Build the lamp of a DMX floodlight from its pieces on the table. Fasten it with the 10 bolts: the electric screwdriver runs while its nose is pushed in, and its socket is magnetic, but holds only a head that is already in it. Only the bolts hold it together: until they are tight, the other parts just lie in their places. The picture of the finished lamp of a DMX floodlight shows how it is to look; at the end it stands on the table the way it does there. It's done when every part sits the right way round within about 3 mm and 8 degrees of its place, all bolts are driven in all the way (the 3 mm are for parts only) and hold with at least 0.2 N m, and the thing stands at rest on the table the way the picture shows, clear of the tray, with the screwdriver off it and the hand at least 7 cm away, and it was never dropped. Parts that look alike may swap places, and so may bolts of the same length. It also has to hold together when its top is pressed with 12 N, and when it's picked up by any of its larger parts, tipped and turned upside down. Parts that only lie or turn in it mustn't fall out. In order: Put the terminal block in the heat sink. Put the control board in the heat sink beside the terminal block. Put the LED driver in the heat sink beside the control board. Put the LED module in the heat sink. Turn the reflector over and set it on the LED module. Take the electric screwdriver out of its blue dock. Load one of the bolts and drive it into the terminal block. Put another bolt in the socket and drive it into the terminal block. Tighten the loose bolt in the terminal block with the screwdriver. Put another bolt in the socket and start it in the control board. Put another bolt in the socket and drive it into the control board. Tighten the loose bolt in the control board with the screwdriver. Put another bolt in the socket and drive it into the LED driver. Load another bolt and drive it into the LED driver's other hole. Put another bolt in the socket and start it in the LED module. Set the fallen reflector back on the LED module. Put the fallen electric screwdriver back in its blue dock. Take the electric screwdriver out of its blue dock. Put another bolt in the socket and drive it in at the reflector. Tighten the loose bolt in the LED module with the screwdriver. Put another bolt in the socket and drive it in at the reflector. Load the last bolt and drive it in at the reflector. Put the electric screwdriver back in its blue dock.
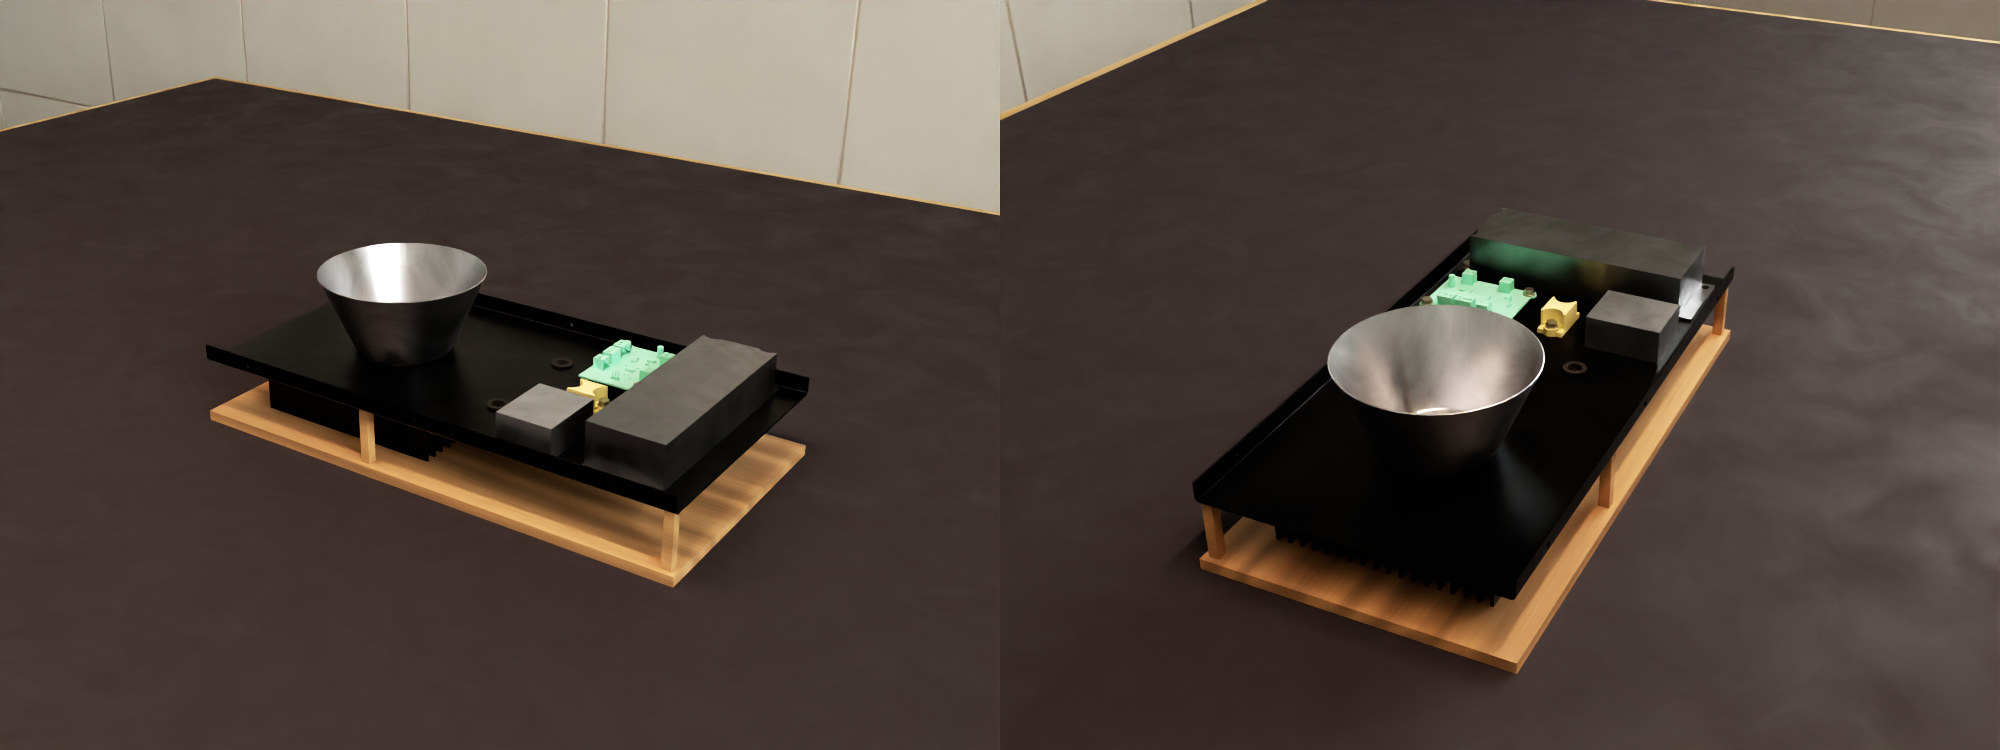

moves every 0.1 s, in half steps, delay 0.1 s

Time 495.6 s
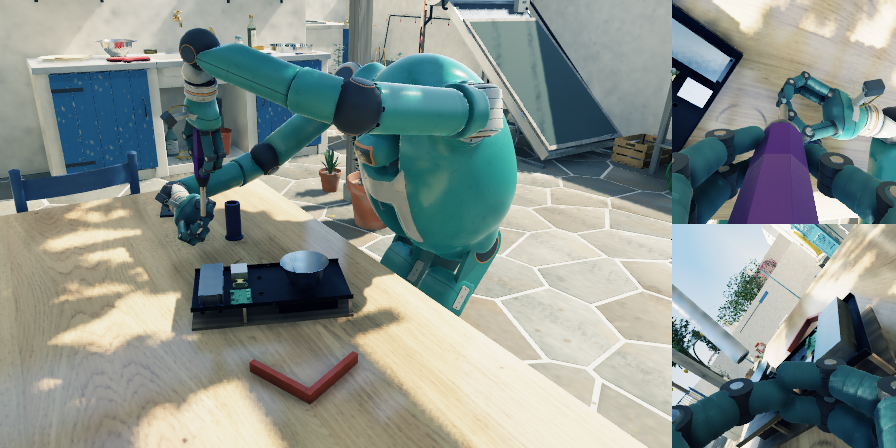C523 R428619521553500415447578467000t500495629i512504630m488504630e449610625 L432579513488596524431474568023t500519645i512479646m488480646e508543478

L500498500500500500500
hold
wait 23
L498506499
L495514497
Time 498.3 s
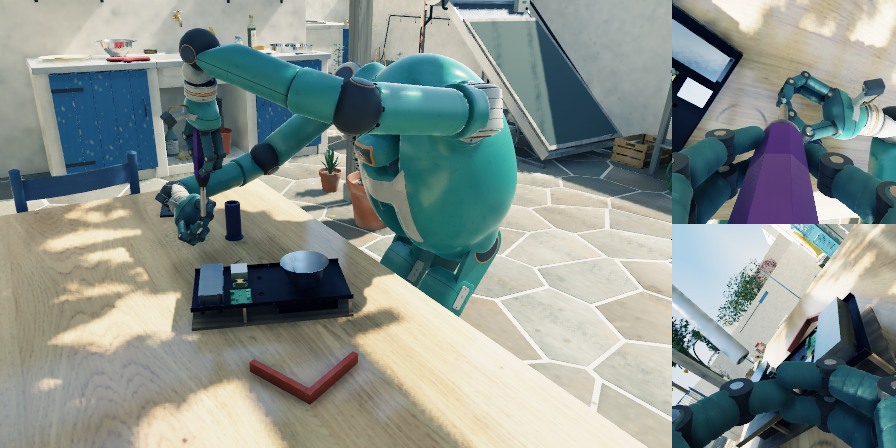C523 R428619521553500415447578467000t500495629i512504630m488504630e449610625 L432580513488596524432474568023t500519645i512479646m488480646e508543478

L494518498
L496514499
L497510501
hold
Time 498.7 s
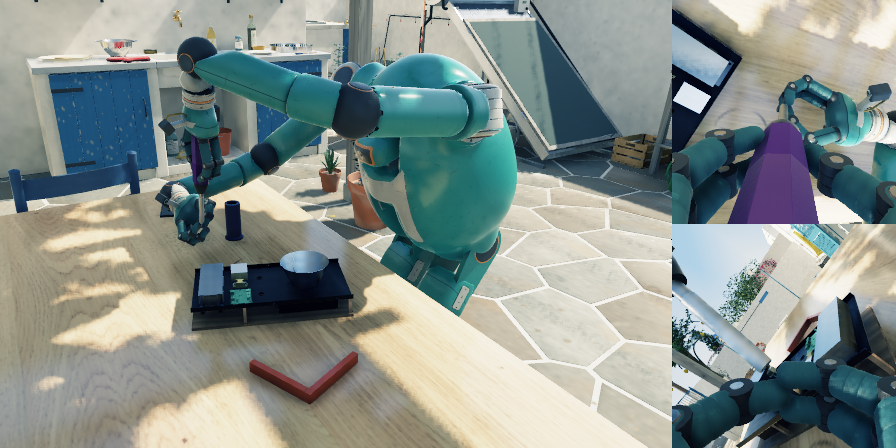C523 R428619521553500415447578467000t500495629i512504630m488504630e449610625 L431583513488596524432475568023t500519645i512479646m488480646e508545478

L500502500
Rt500502499i500498499
L500500500
hold
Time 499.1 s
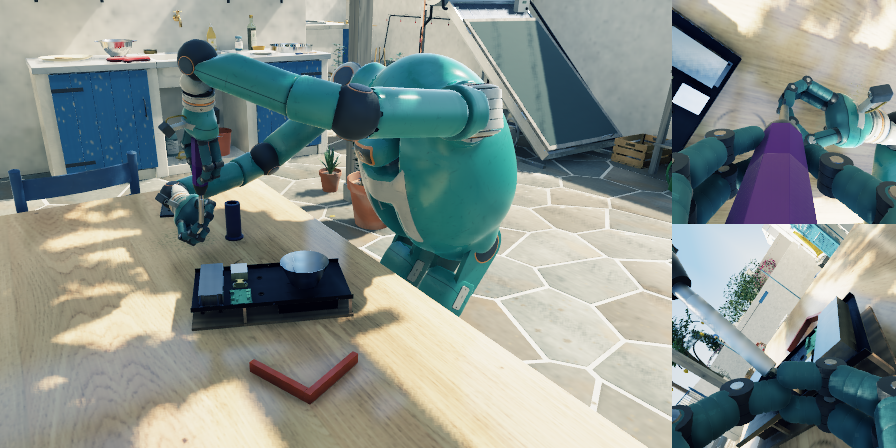C523 R428619521553500415447578467000t500495628i512504630m488504630e449610625 L431584513488596524432474568023t500519645i512479646m488480646e507546478

Rm500498499 L501500503
R500498500502500501500
R499498502508500503500
R499498504513500506500 L499500502
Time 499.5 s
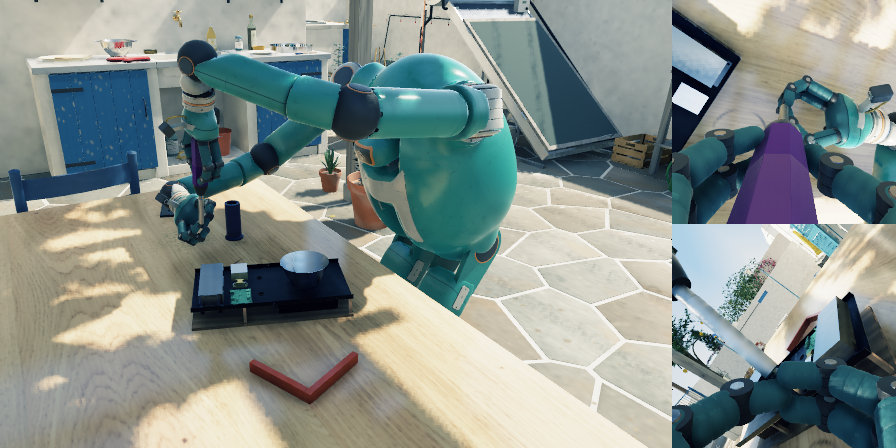C523 R428619521553501415447578468000t500495628i512504630m488504630e449610625 L431584513488596524432474568023t500519645i512479646m488480646e507546478

R499498504519502508500
R501498503523502508500i500498499
R499496502525500509500
R499498502522500510500
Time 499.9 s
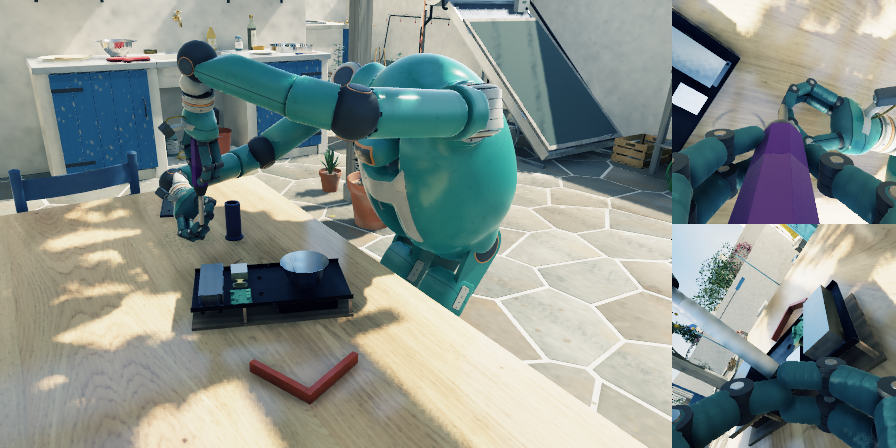C523 R428619522551517416442579480000t500495629i512504630m488504630e446606629 L431585514488596524432474568023t500519645i512479646m488481646e507546479

R499498502514500507500 L501492498
L502486497
Ri500498499 L503480495
L505478496
